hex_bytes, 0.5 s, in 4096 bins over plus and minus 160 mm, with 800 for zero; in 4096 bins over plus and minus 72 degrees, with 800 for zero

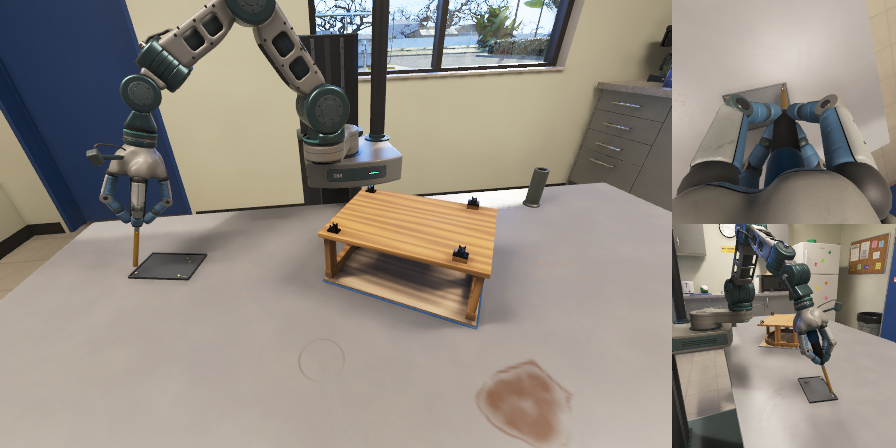R -457 313 594, -24 94 -25, -51 10 86, 17, tips 0 -18 155, 19 0 155, 0 18 155, -18 0 155. Base. Camera 448, -2 51 86, 100 4 0

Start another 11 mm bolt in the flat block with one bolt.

6118B182F90998AAB3FC2800800800800800800800800800800800800800800800
